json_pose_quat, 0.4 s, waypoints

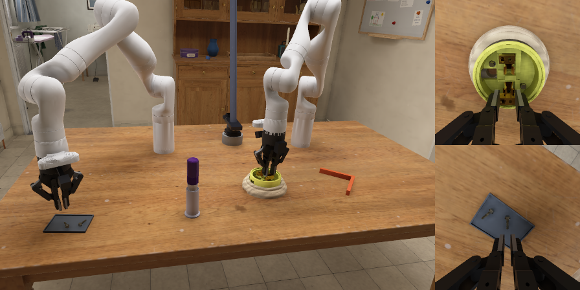R 561 -629 83, 0 0 -100, 47 -88 0, 9. L 451 18 87, -1 0 -100, -24 97 0, 22. Camera 1357 -371 578, -90 20 -39, 20 98 4
{"right": {"position": [0.561, -0.629, 0.083], "rotation": [0.001, 0.971, 0.240, 0.000], "gripper": 0.009}, "left": {"position": [0.451, 0.018, 0.087], "rotation": [0.005, 0.121, -0.993, 0.000], "gripper": 0.022}}

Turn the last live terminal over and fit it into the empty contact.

{"left": {"position": [0.451, 0.018, 0.077], "gripper": 0.000}}
